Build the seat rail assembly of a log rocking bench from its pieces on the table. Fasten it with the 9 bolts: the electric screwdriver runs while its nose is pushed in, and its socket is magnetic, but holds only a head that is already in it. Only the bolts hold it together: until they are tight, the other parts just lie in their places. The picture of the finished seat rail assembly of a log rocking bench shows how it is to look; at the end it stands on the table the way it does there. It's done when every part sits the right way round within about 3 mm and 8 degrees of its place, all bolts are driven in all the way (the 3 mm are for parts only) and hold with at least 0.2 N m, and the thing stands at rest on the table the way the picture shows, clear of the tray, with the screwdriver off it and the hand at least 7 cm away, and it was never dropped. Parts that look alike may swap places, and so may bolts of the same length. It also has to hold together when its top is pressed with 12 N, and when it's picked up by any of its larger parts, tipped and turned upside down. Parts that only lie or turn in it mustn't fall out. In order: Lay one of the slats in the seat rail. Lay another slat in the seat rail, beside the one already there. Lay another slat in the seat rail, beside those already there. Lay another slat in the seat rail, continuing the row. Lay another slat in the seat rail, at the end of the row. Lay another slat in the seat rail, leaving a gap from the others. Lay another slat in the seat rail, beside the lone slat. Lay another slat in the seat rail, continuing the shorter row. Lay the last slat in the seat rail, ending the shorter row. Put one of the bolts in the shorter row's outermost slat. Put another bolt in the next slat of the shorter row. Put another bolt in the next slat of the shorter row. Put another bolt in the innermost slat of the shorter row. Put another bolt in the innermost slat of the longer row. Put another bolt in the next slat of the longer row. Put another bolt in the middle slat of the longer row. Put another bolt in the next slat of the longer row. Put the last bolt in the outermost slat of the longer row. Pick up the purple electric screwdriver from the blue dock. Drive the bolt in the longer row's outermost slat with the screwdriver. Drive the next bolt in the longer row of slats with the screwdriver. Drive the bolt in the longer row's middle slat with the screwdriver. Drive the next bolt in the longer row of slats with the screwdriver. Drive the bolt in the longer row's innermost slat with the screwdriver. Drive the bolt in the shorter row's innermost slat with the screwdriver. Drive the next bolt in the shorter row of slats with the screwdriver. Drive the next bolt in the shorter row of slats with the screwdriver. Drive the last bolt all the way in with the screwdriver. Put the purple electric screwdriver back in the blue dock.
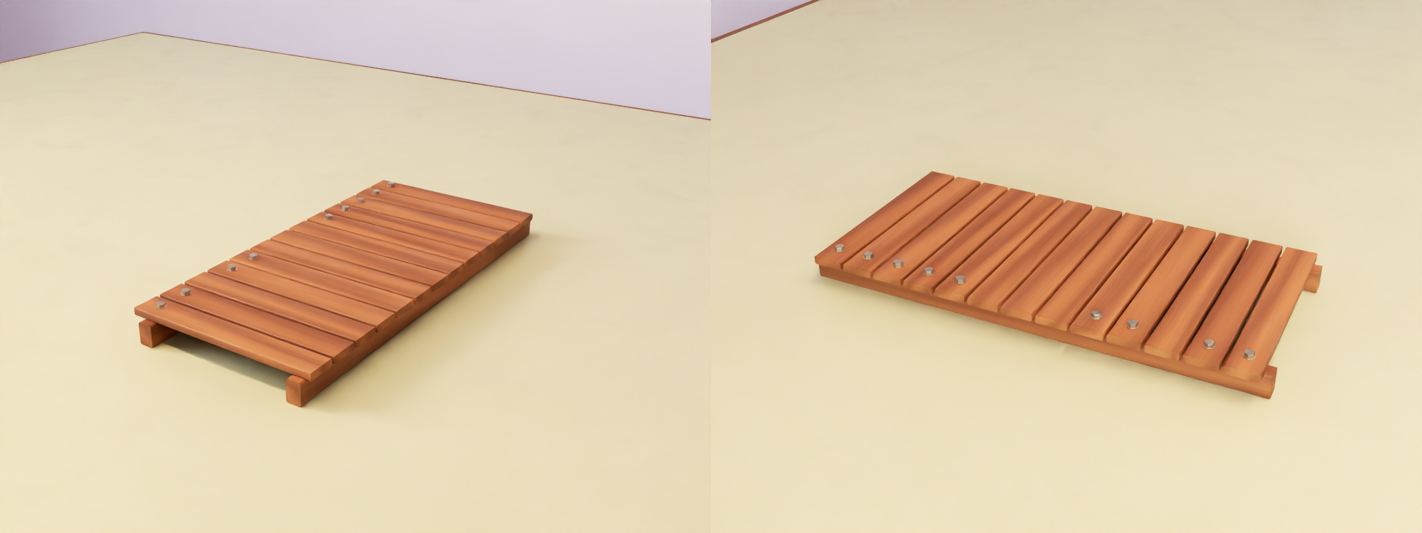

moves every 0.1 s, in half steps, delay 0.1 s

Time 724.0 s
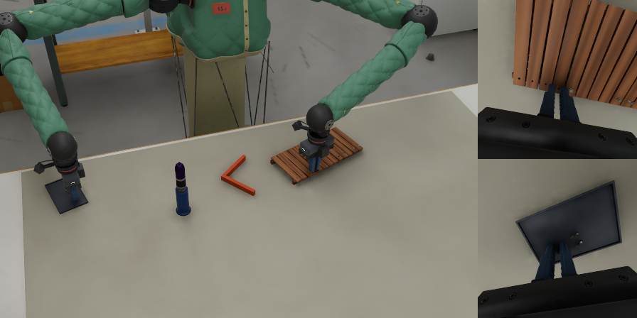C542 R369834576500600500461500592011e310739682 L564827602500600500583500556010e654733684

R512496508
R507498504
hold
hold
R500496503500500500489
hold
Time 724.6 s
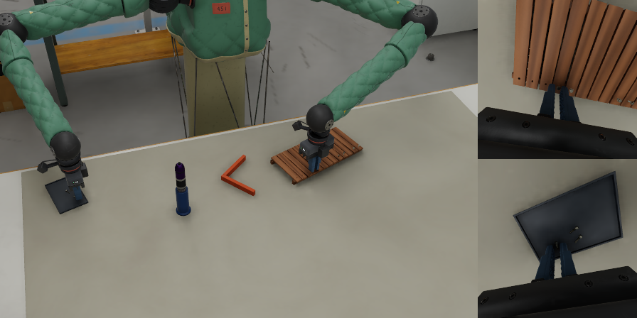C542 R370834577500600500461500592011e310739681 L564827602500600500583500556010e654733684

hold
hold
hold
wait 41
R501496501
R501478501499496499500 L501480501500506503500
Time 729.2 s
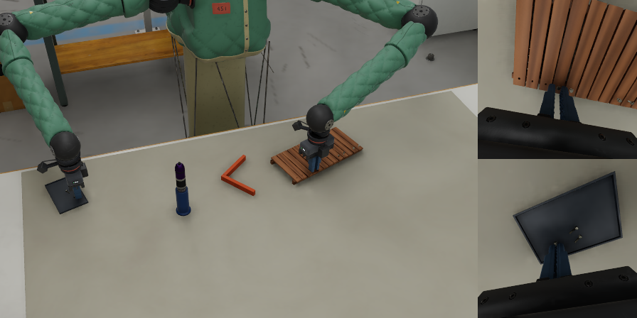C542 R370834577500600500461500592002e310739681 L564827602500600500583500556010e654733684

R503454503500488497500 L500454500500514506504
R510426504500470494500 L496428499499528513500
R520410505498452493500 L489418500498544520500
R541408509495442490500 L474418498495554523500e506490508
R563422512495440490500e505498489 L459424494494556524500
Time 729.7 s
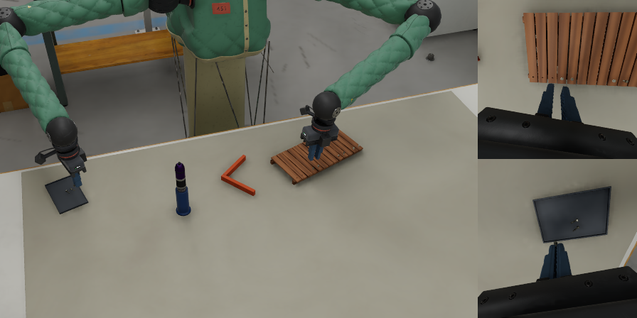C542 R373818577504600500438503578002e308735684 L563812601489599501594510533014e657730688

R582436511494438489500 L443430491490558526500e490504485
R592454512494438489500 L433442492488558527500
R597456511493440490500 L426440488485556525500
R602462514493440490500e521514454 L426448488484554526500
R607462518490438490500 L423450488480554528500
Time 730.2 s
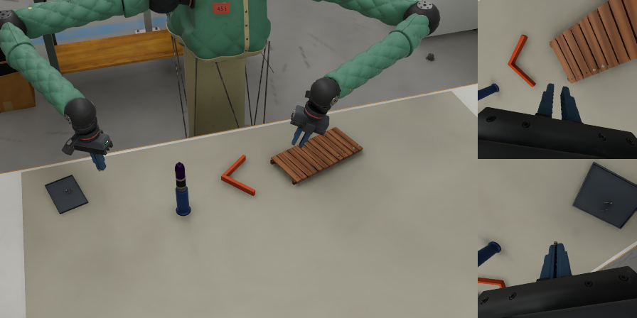C542 R397804580514599499406514531002e310736681 L545795598467594502592533479014e655731686

R604460518488438489500 L423450488477552528500
R601462518488440489500 L425454490475550526500e469532466
R601462512485440489500e531522447 L422452490473550526500
R598462512484440491500 L422452490471548528500
R598458515484442491500 L425448490468546528500
